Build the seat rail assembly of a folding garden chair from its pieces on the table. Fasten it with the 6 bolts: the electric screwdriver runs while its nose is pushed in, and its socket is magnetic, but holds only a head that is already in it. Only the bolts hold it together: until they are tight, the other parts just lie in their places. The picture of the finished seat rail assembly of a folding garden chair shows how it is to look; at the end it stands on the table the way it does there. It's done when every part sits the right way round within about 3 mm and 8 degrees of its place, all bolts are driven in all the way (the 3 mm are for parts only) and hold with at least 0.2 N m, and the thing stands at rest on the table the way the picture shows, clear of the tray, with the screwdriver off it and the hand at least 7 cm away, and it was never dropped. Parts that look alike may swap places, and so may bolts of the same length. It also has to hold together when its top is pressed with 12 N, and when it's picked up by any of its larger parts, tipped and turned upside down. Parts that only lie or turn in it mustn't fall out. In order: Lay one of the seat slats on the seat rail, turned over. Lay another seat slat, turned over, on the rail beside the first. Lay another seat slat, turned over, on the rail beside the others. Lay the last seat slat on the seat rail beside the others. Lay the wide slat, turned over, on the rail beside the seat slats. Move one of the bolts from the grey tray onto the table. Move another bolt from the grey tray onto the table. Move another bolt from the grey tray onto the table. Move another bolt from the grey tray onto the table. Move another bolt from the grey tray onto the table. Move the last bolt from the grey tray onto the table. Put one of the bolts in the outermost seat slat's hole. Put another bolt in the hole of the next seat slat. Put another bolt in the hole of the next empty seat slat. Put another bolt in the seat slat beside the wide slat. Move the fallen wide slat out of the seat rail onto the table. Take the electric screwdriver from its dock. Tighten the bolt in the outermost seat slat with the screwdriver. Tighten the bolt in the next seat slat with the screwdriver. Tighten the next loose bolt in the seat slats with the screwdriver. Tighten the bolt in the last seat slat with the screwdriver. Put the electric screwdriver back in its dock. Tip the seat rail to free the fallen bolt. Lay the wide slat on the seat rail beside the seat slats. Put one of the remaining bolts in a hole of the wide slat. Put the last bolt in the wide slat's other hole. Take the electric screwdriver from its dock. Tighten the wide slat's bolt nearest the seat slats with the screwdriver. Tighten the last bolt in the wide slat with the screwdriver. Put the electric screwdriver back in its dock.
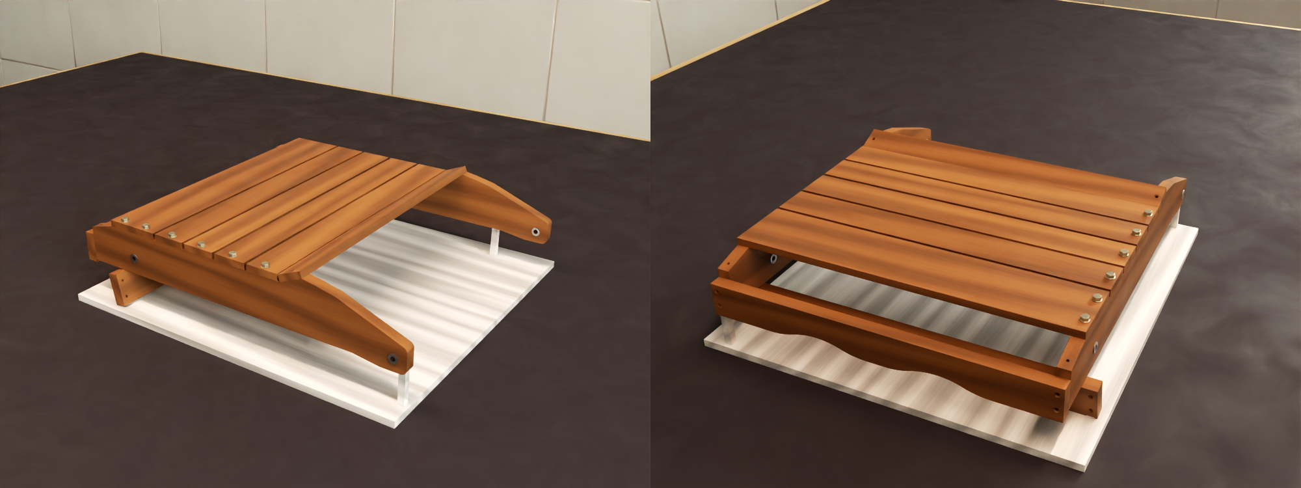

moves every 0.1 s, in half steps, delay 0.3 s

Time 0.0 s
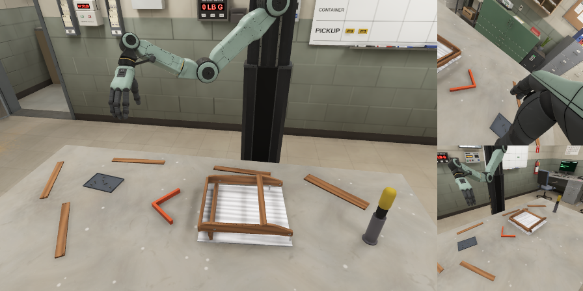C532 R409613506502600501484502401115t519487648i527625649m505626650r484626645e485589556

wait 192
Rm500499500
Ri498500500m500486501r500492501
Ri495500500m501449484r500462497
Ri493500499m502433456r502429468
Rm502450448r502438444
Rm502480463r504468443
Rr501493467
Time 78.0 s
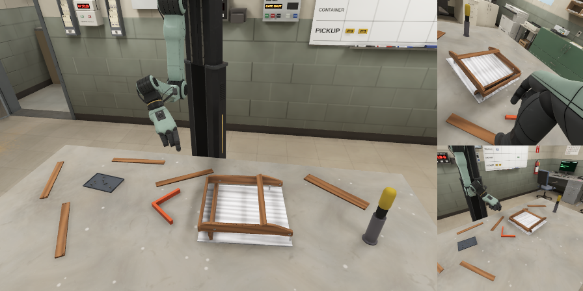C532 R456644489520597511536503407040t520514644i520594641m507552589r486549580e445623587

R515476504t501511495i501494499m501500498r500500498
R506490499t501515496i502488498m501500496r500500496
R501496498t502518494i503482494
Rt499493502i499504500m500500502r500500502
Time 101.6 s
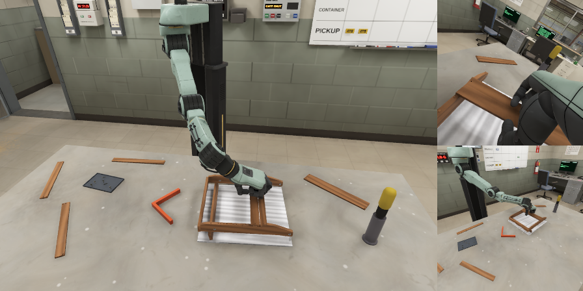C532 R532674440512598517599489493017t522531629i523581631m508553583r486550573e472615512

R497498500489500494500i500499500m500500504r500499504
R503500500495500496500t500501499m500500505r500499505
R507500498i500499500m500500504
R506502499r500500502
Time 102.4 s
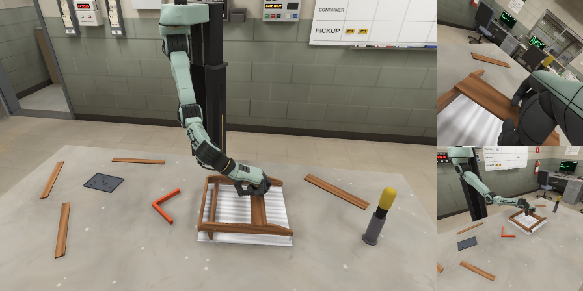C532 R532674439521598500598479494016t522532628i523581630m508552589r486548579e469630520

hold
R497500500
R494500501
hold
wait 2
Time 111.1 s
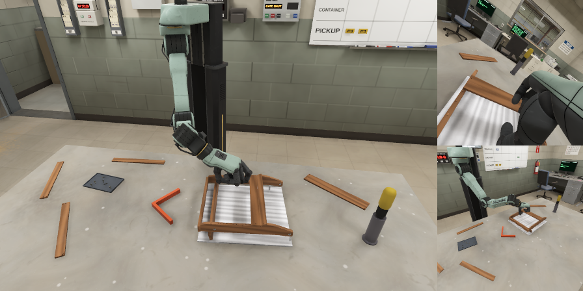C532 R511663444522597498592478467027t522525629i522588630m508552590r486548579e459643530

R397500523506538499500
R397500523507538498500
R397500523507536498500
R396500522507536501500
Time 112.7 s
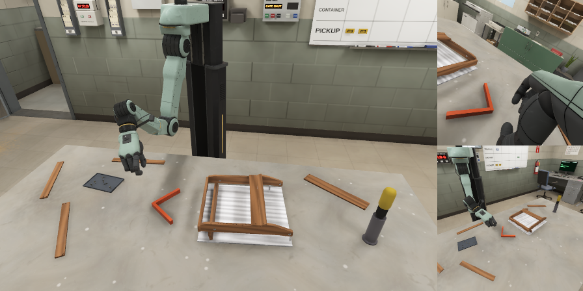C532 R420663464521597488506486401027t522525629i522588630m508552590r486548579e432664563

R397500523506538499500
R396500522506538499500
R395500519506538499500
R397500520506538499500
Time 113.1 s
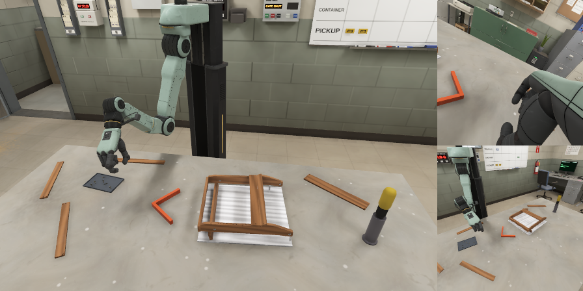C532 R400663468520597487480491402027t522525629i522588630m508552590r486548579e426664565

R398500521507538501500
R397500523507538501500
R397502523506538499500
R397506523506538499500
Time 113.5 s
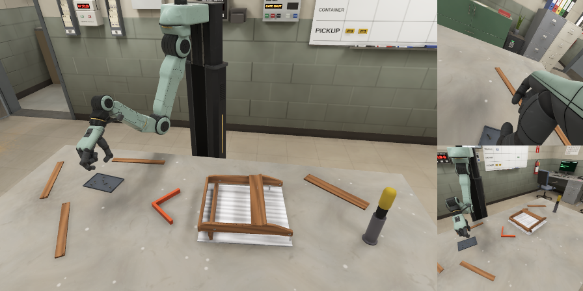C532 R377663473518597485453495412027t522525629i522588630m508552590r486548579e420662564

R398512521504538501500
R400516520504538501500
R400522520506536499500
R400528520506536499500
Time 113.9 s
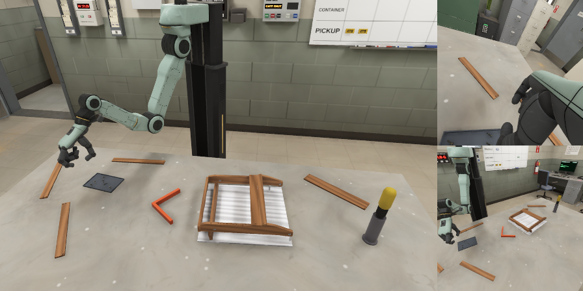C532 R352664479515598485428500431027t522525629i522588630m508552590r486548579e413658562

R401534521507536501500
R408538519506534502500
R417538518504532501500
R429532515504526501500
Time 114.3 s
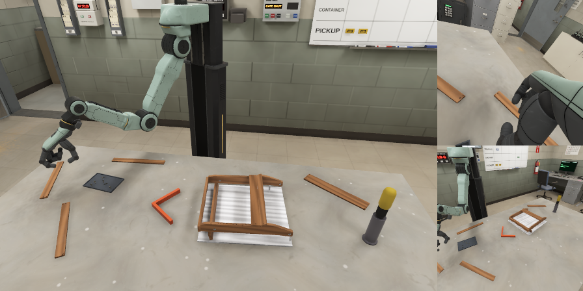C532 R330669483513598486412505454027t522525629i522588630m508552590r486548579e405654560

R450522511503518502500
R471514508500512503500
R488506503
R496500499
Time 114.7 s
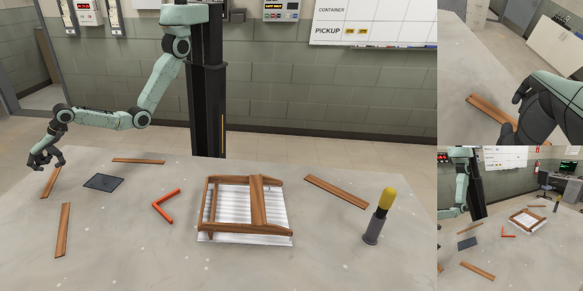C532 R315676486511599487404507472027t522525629i522588630m508552590r486548579e398649558

hold
R500500500
hold
hold
hold
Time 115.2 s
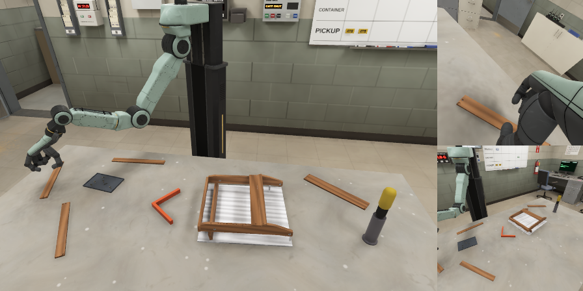C532 R311678487509599486403506477027t522525629i522588630m508552590r486548579e397648558

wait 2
R500504500
R498514499
R498530499
R498548499
R497558498
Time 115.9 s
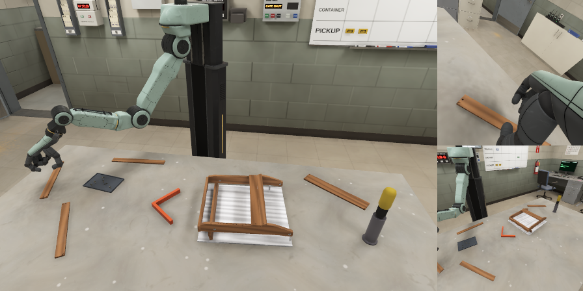C532 R311678487509599486403506477027t522525629i522588630m508552590r486548579e397648558

R498550499
R498536499
R500524500
R503516500499500502500
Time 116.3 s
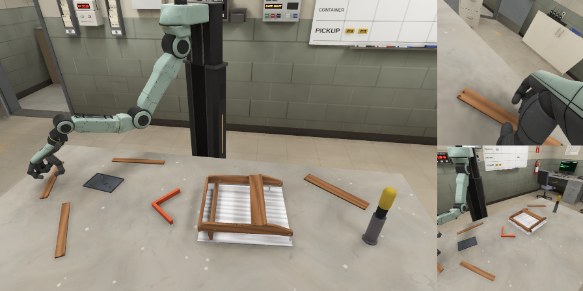C532 R310689487509599487403506477027t522525629i522588630m508552590r486548579e398649559

R501508498
hold
hold
hold
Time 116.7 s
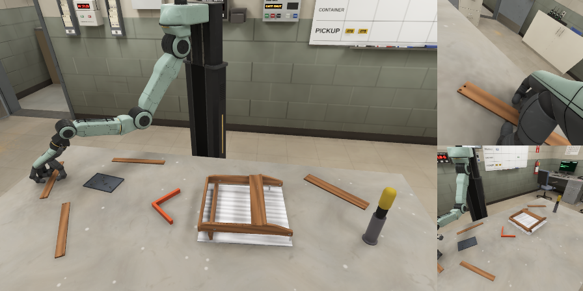C532 R310694487509599486403505477027t522525629i522588630m508552590r486548579e399650559

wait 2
R500502500
R500504500t500501500i500499501
Rt500504500i500496500
Rt500505500i500495500
hold
Rt500503500i500496501
Ri500496501
Rt500502500i500495500
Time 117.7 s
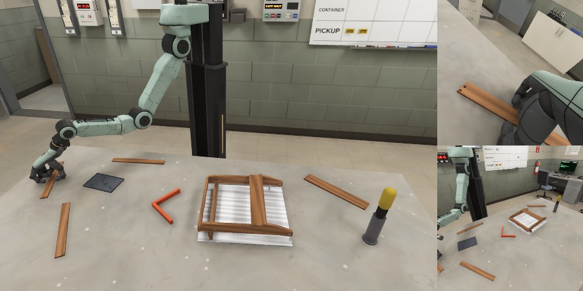C532 R310694487508599486403505477023t522527629i522586630m508552590r486548579e399651560

Rt500502500i500495500
Rt500503500i500495500
Rt500503500i500495500
Rt500503500i500495500
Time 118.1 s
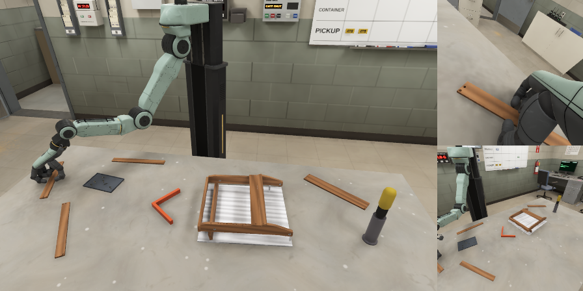C532 R310694487508599486403505477017t522531629i523581631m508552590r486548579e399651560

Rt500499499i500499499
Rt500501498i500497498m500500498r500500498
Rt501502498m500499496r500500496
Rt500503499
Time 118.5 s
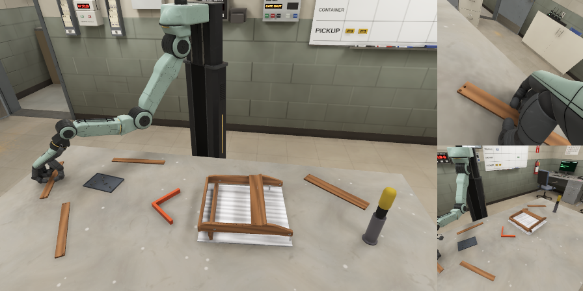C532 R310694487508599486403505477012t522533629i523577631m508552590r486548579e399651560

Rt500503499i500496499m500500496r500500496
Rt501503499i501495499m500500496r500500497
Rt501504499m500500496r500501497
Ri501494498m500500496r500501497
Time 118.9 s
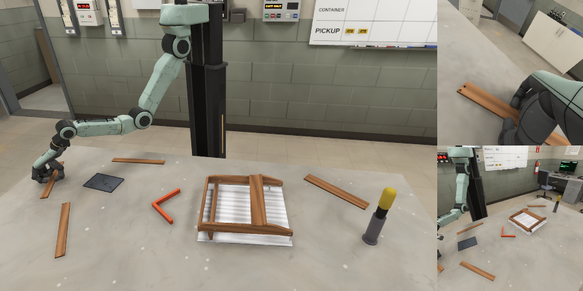C532 R310694487508599486403505477011t522534628i523577630m508551586r486548576e399651560

Rm500500496r500501497
R500500500t500504498m500500496r500501497
R500486500m500501497r500501497
R500474500r500501498
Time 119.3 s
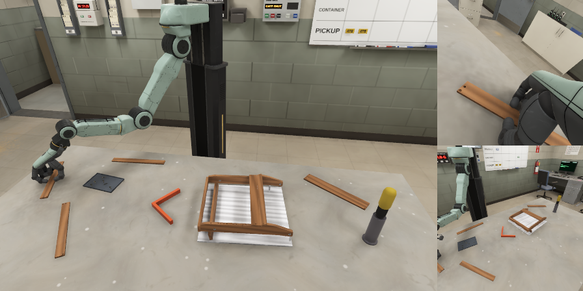C532 R310694487508599486403505477011t522534629i524577630m508552581r486549571e399651560

R500470500m500502498r500501498
R500476500r500501499
R498486499
hold
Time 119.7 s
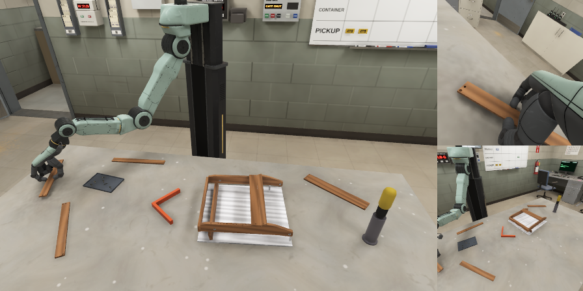C532 R310691487508599486403505477012t522534629i523577630m508553577r486551568e399650559

hold
hold
hold
hold
hold
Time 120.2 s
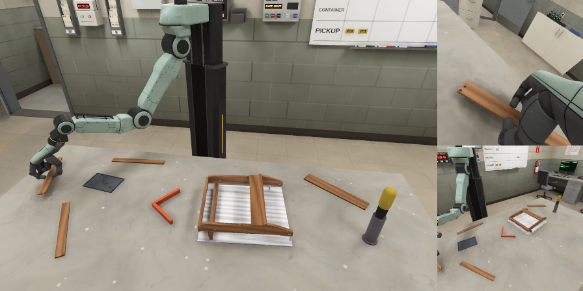C532 R310688487508599486403505477012t522534629i523577630m508554576r486552567e398650559

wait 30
R500492500
R500480500e500484500
R500466500e500466500
R502456501e500454500
R502448501e502446501
R500440500e500438500
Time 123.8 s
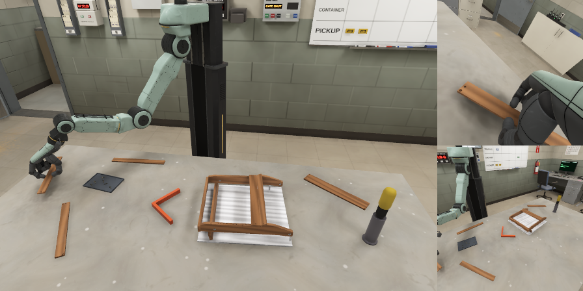C532 R310686487509599486403505477012t522534629i523577631m508554576r486552567e398648559

R500436500e502428501
R500434500e503420502
R500434500e505414504
R500436500e508410506
